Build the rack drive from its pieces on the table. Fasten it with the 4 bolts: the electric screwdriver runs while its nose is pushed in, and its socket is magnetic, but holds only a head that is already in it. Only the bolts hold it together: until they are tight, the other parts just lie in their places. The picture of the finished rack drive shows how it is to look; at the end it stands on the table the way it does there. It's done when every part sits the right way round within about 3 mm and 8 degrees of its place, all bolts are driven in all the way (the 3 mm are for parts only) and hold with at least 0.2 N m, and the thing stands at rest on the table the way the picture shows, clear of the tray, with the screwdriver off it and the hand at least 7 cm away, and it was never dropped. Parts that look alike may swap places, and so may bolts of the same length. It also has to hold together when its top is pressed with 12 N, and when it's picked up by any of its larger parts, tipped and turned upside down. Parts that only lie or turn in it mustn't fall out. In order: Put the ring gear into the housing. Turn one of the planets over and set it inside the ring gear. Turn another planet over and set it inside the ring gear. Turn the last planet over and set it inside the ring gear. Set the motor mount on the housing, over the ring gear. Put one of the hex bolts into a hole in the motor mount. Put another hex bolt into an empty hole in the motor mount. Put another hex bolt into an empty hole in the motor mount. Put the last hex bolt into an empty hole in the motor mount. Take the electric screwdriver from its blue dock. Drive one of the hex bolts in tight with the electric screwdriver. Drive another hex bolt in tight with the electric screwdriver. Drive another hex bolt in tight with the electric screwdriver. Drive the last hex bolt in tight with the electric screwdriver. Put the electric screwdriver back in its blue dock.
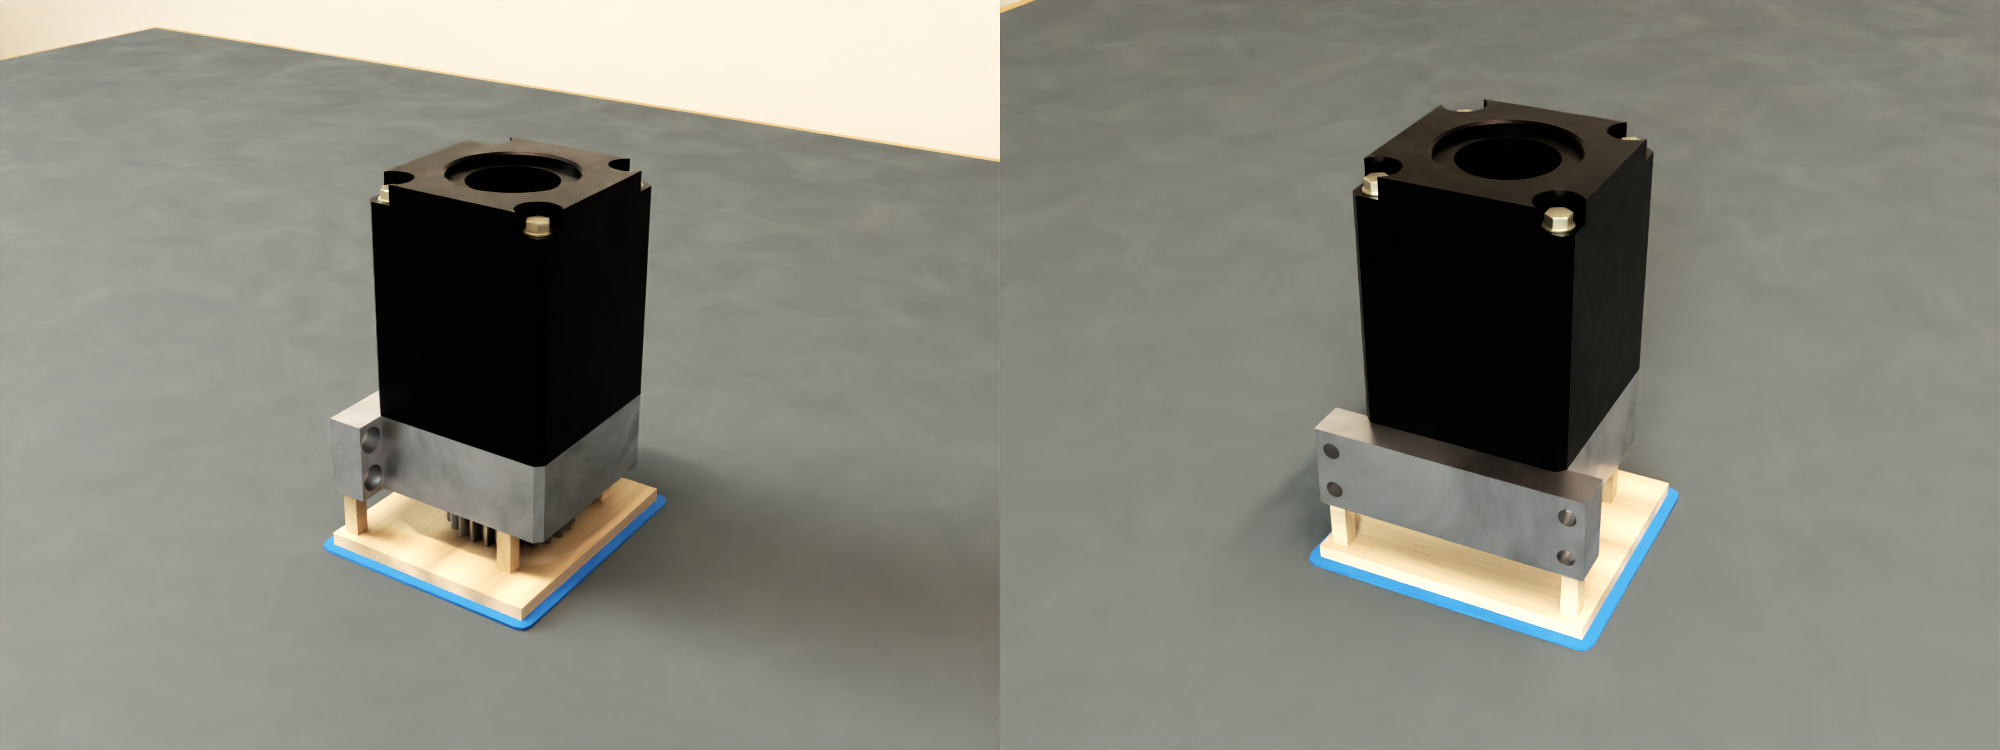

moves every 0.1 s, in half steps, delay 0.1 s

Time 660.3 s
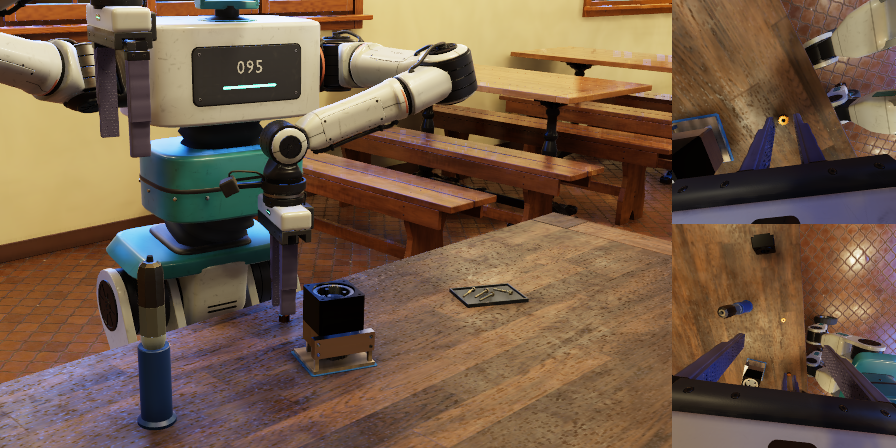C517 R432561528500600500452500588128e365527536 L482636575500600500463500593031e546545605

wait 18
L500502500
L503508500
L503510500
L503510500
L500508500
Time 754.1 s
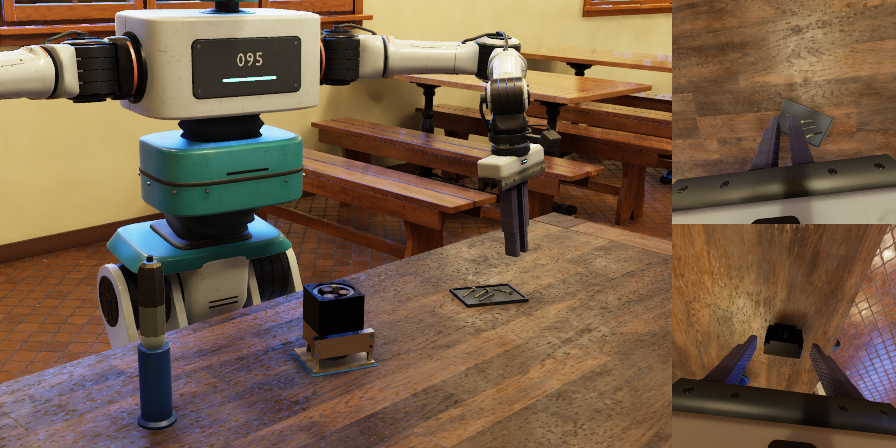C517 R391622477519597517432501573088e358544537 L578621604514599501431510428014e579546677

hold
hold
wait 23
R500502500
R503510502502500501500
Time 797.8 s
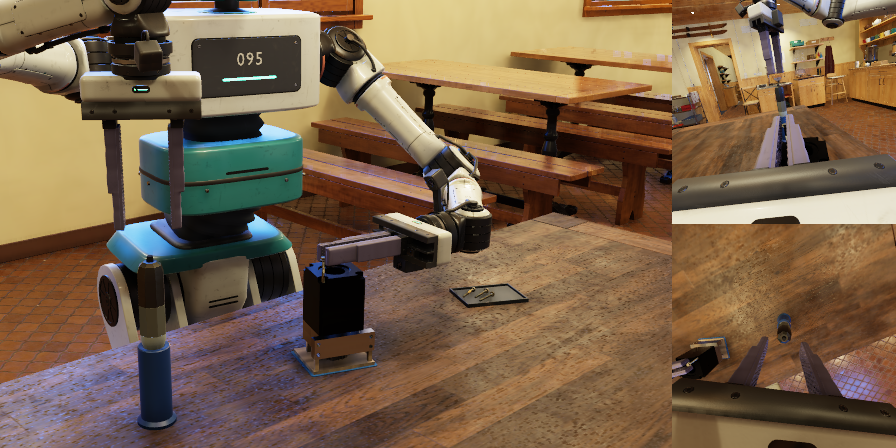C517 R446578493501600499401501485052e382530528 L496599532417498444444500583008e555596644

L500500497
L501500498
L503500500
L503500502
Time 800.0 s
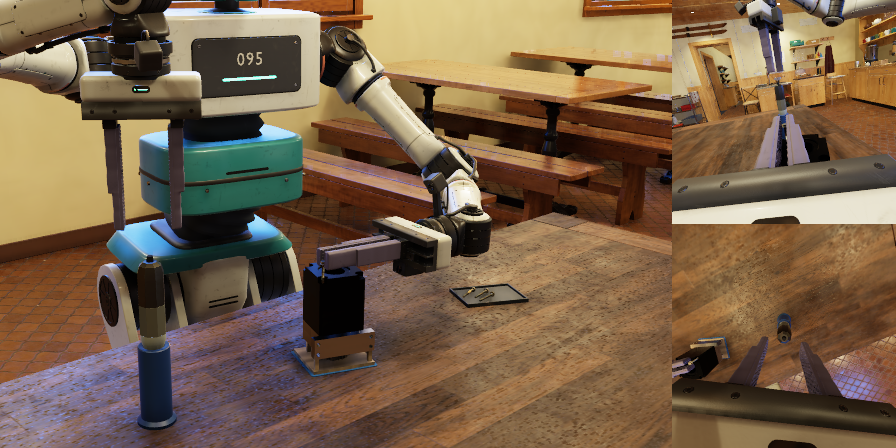C517 R446578493501600499401501485052e382530528 L496601532417498444444500583008e554596644

L502512501
L500512500
L500510500
hold
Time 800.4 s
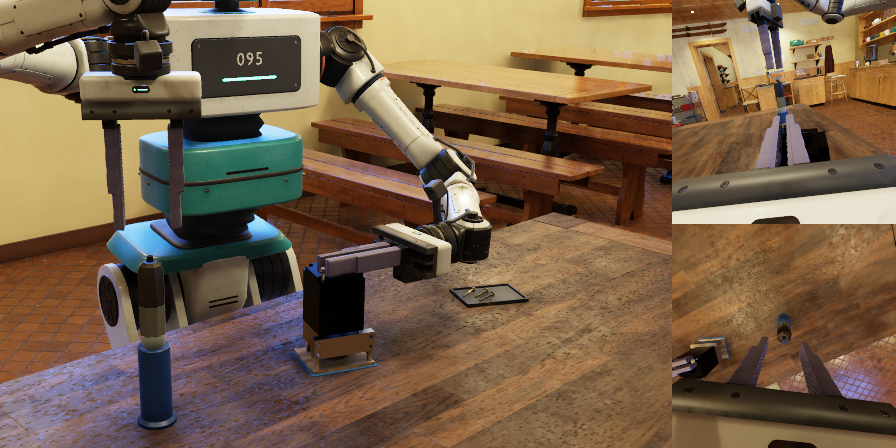C517 R446578493501600499401501485052e382530528 L496604532417498444444500583008e553597644

hold
L500500500
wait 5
L500500500500500500515
L500500500500500500510
hold
hold
hold
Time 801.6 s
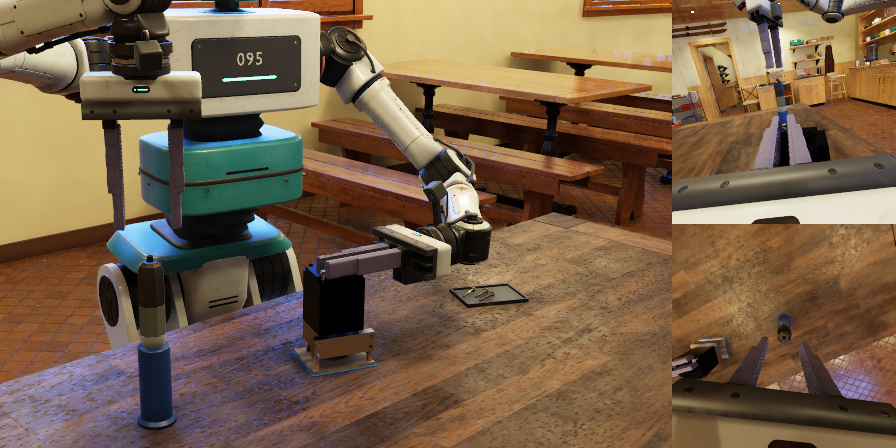C517 R446578493501600499401501485052e382530528 L496604532417498444444500583018e553597644

hold
hold
hold
hold
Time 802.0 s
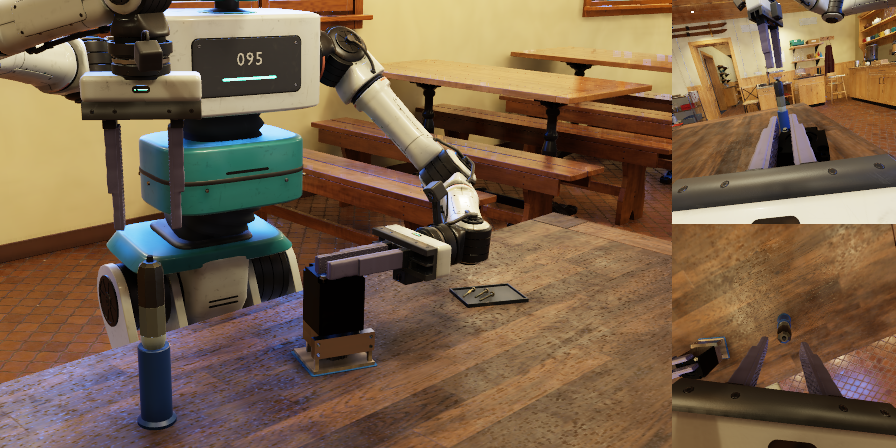C517 R446578493501600499401501485052e382530528 L496604532417498444444500583018e553597644

hold
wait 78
L500496500
L502482501502500501500
L505468506509502502496
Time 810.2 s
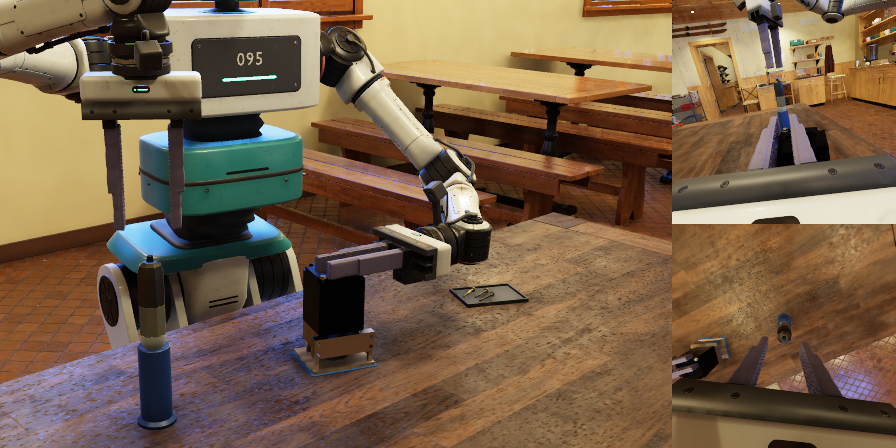C517 R446578493501600499401501485052e382530528 L496603532417498444444500583018e554597644

L517458520528508506500
L531454538548512509500
L540462550561512509506
L542476557568510509500
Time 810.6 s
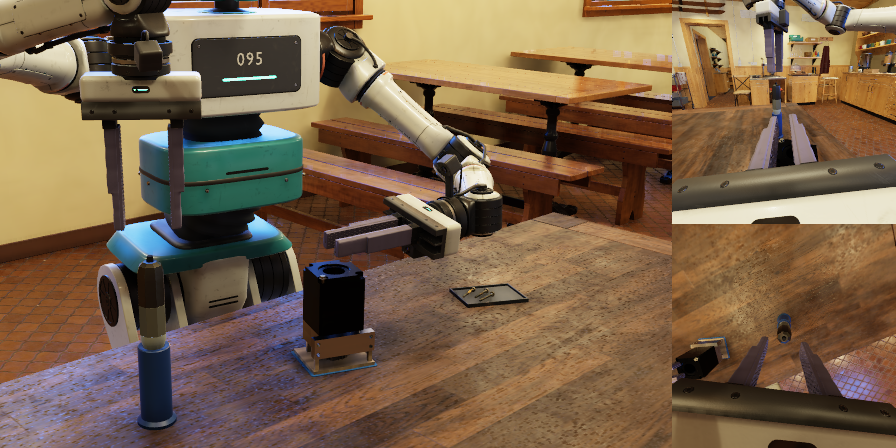C517 R446578493501600499401501485052e382530528 L501594538414508450450476583014e565584646

L544484558572506507500
L544488558575502504500e539420514
L547492558573496500500
L548494559572492497500
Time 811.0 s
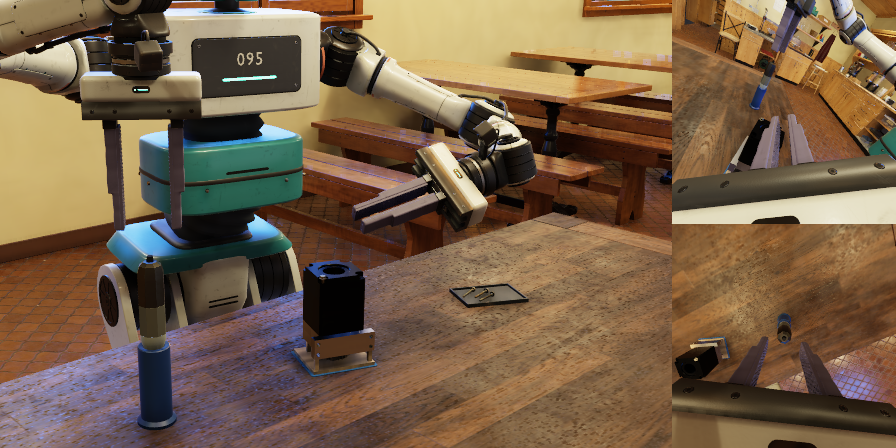C517 R446578493501600499401501485052e382530528 L510590550412529462453434559014e574568651

L550498560572488494500
L551502559572484491500
L552506557568476489500
L552508557565470487500
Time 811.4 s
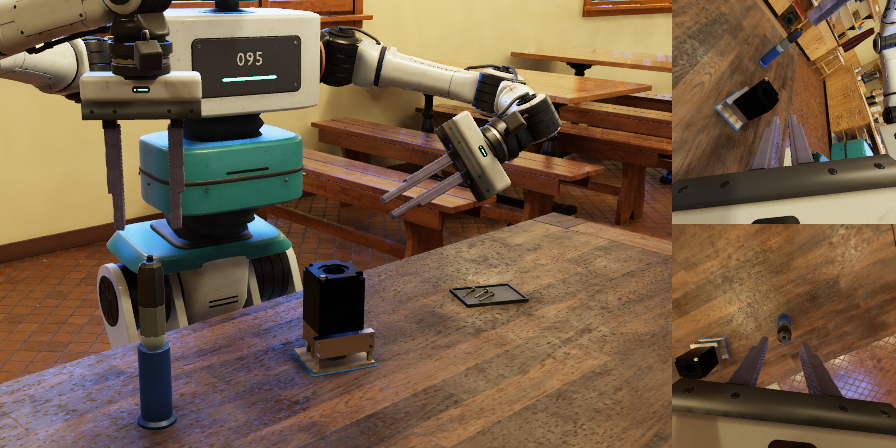C517 R446578493501600499401501485052e382530528 L522589563418551474445418512014e577555656

L554508558564468485500
L554508558562466484500
L552510557559462482500
L552514557556456479500
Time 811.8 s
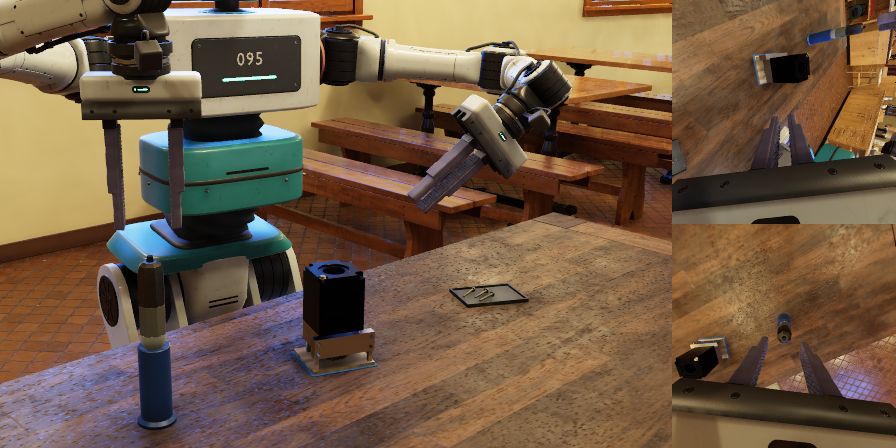C517 R446578493501600499401501485052e382530528 L533591575431570483440431460014e579546662

L551518556552454477500e500464527
Re499494502 L549522552550452477500
L548528546545448477500e499478522
L545534547542446474500
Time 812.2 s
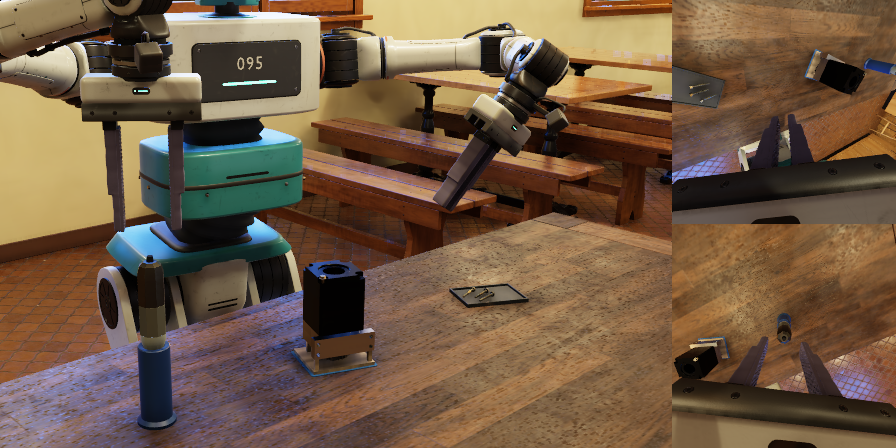C517 R446577493501600499401501485052e382529528 L545595586449586491453464419014e579539668

L543544545540444473500
L543544540536442472500
L541552538530440470500
L538556536526438469500
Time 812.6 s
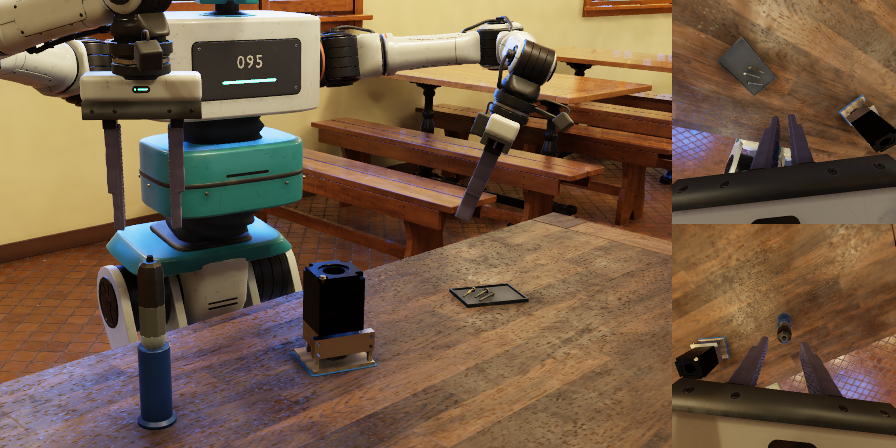C517 R446578493501600499401501485052e383530528 L554605595470595499489496401014e579539672

L535560534523438470500
L535562534520436470500
L535562534516436469500
L535562534511436466500
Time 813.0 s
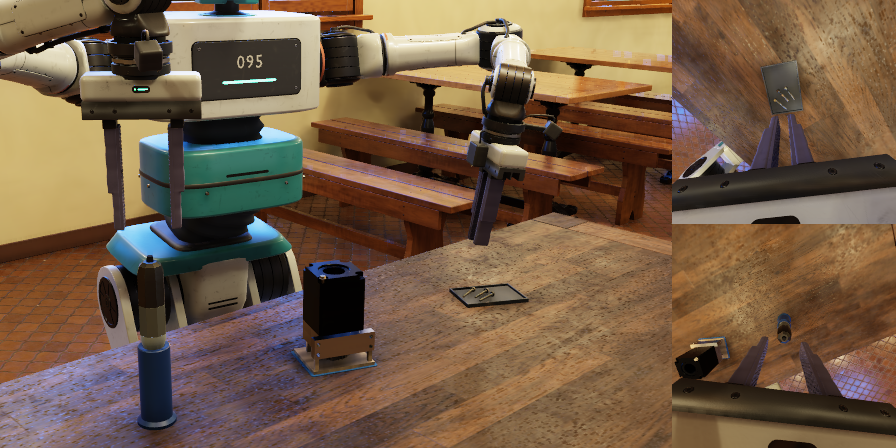C517 R446578493501600499401501485052e383530528 L563619602492599506537509408014e579540673

L531566528510440467500e503508490
L523564522508448473500
L512554511503466482500
L505540504502484491500
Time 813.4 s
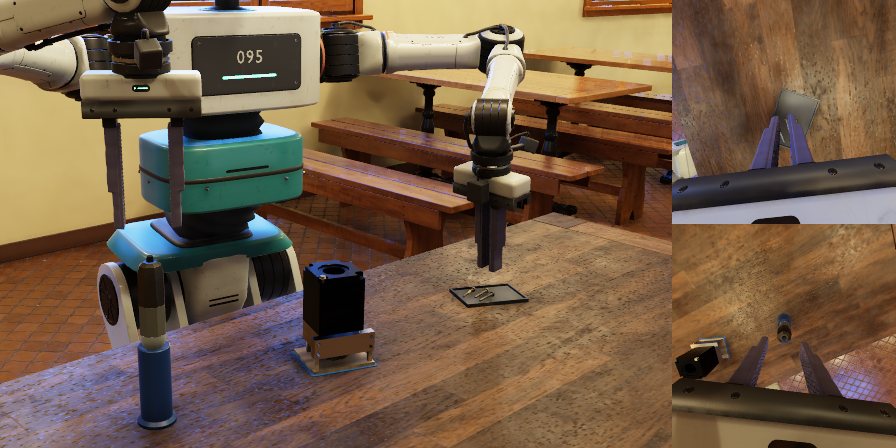C517 R446578493501600499401501485052e382529528 L569633608510599512572501431014e579543670

L501518498
hold
R500498500 L500500500
hold
L500500500
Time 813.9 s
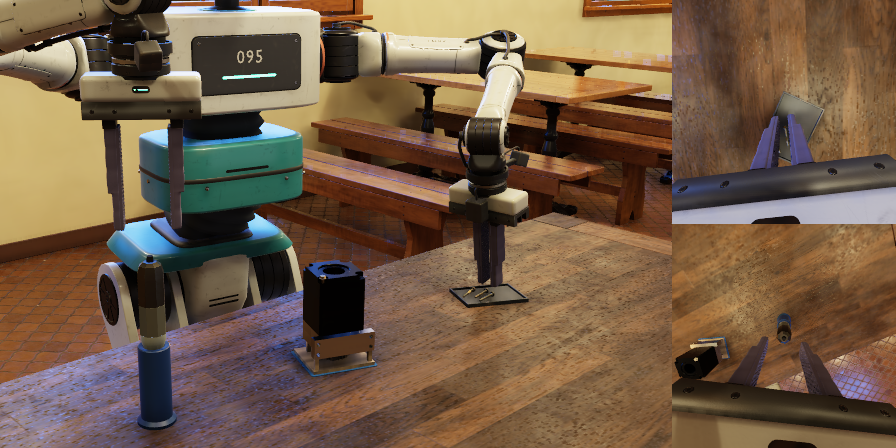C517 R446578493501600499401501485052e382529528 L570636608512598513575500434014e579544669

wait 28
L500504500
L498508499500498500500
L498510499
L498510499
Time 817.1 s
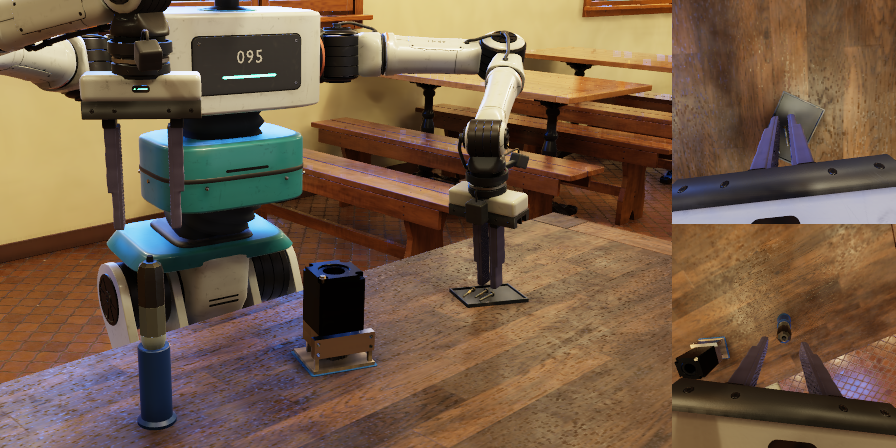C517 R446578493501600499401501485052e382529528 L570638607512598513575500434014e579545668

L499510502
L499508502
L498506499
L496502495
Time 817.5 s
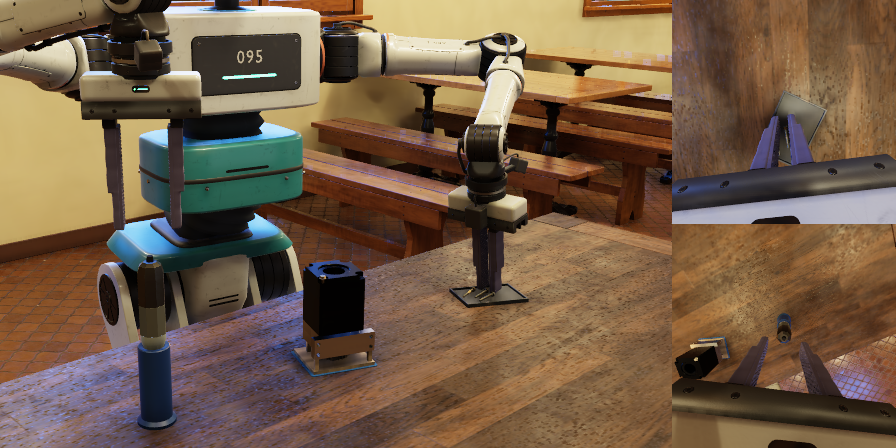C517 R446578493501600499401501485052e382529528 L569640607511598513575500434014e579545668

L496500495
L500500497
hold
hold
hold
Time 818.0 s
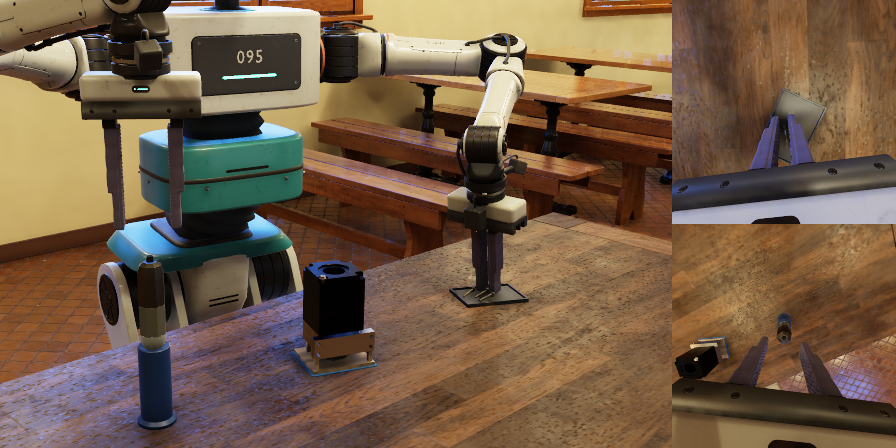C517 R446578493501600499401501485052e382529528 L569640607511598513575500434014e579545667

hold
hold
hold
L500500500500500500486
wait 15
L500486500
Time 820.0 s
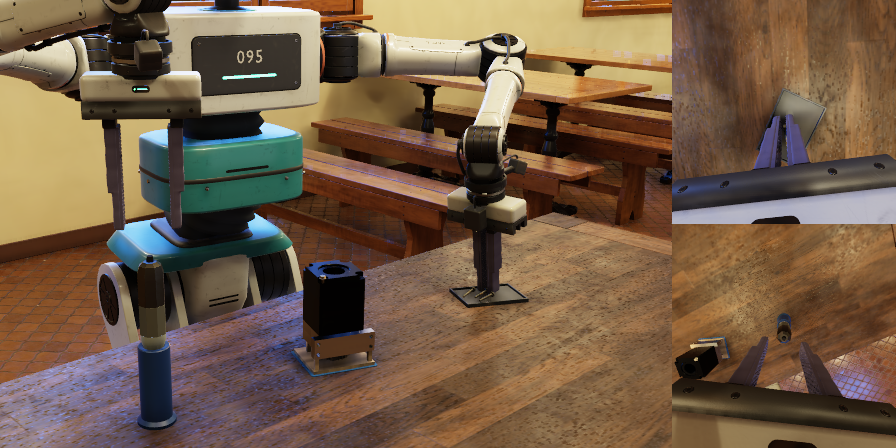C517 R446578493501600499401501485052e382529528 L569640607511598513575500434008e579545667

L498468499500502500500
L489452492500516510500
L475444484503532522500
L464454475503546532500
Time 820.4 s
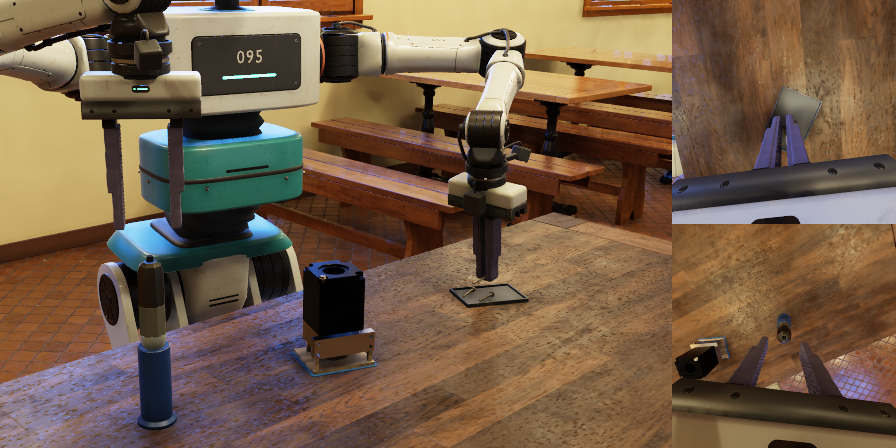C517 R446577493501600499401501485052e382529528 L566630605505599513567506426008e579543668

L454472471503554540500
L452480471502558541500
L452482471499560542500
L453482469490558543500
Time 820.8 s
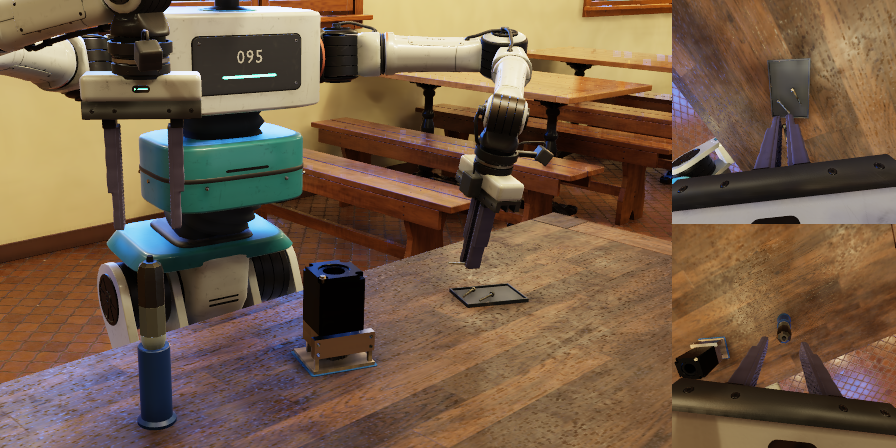C517 R446578493501600499401501485052e382529528 L555625599482597517525522406008e579543661

L454482468485556544500
L453482469482556544500e497512470
L453480469479554544500
L454480468475552544500
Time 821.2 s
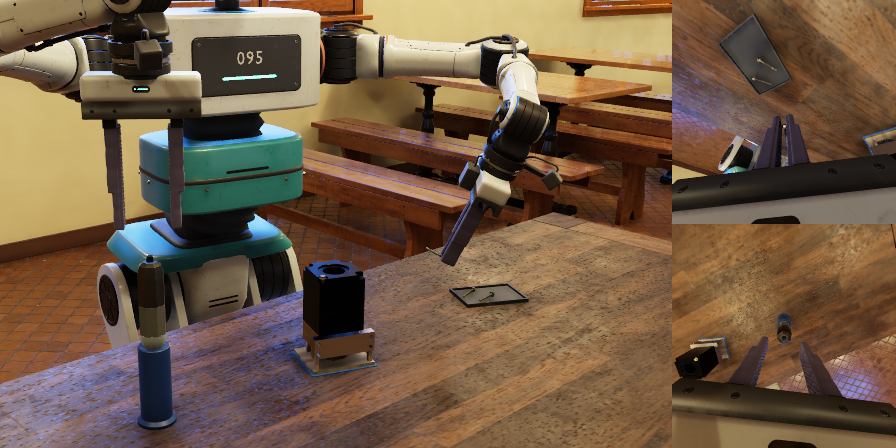C517 R446578493501600499401501485052e382529528 L544620593458589519478510403008e578546654

L455480466467548543500
L454480465463544545500
L454480465462544544500
L455480466456542542500
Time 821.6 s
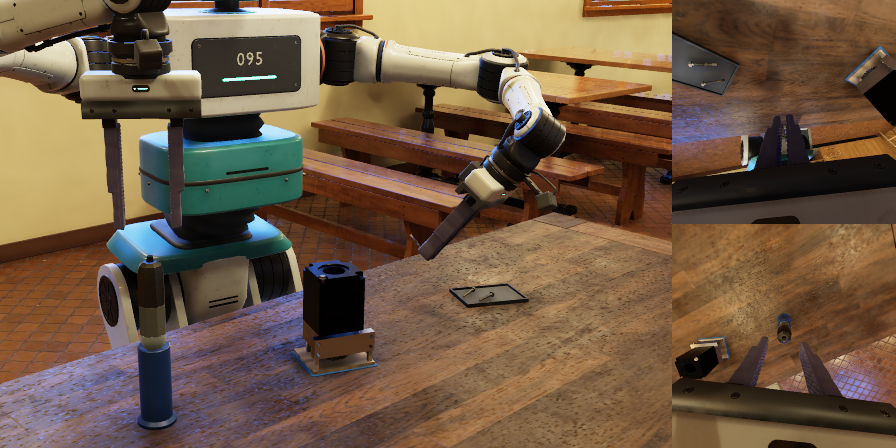C517 R446577493501600499401501485052e382529528 L534615586436575517448474418008e576553649

L455478466453536539500
L456476465450532540500
L458476463446530539500
L459478464442524537500
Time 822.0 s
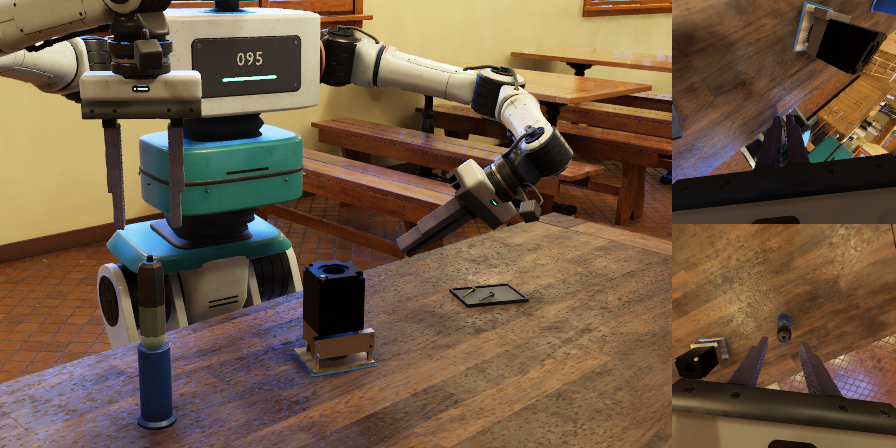C517 R446578493501600499401501485052e382529528 L525610579419558511445433451008e574561645

L458476466439520534500
L458476463436516532500
L459476462436514529500e486534499
L460476463434508528500
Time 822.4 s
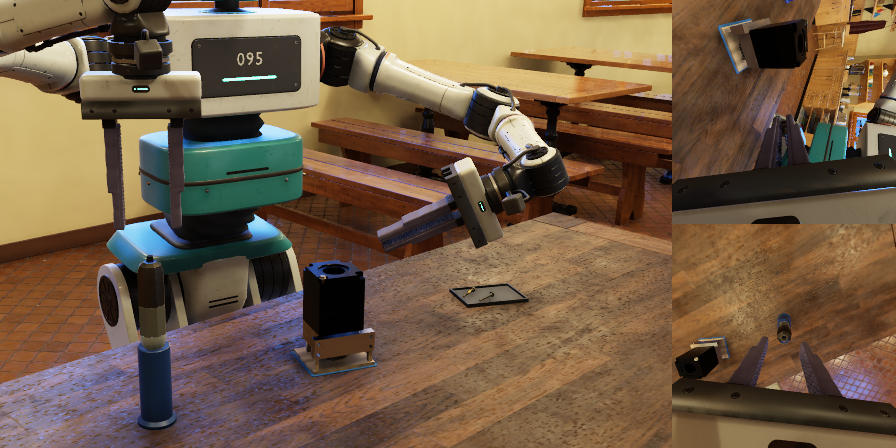C517 R446577493501600499401501485052e382529528 L516605571408539500461408496008e571569645

L460476463432504524500
L460478463430498520500
L460476463430494517500
L463478462429490511500
